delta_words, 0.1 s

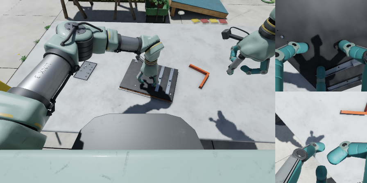R 343 338 290, 0 100 0, 90 0 43, 10, tips 0 0 147, 17 10 108, -17 10 109. L 62 562 417, 1 100 3, 31 -3 95, 61, tips 0 45 147, 31 -18 146, -31 -18 146. Base. Head 0 59. Camera 1366, 0 86 52, 100 0 0

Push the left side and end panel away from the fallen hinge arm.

R open 1i500500500m500500500 L left 4 down 7 near 14 tipnear 2 close 13t500484498i500500500m500500500 B500500500
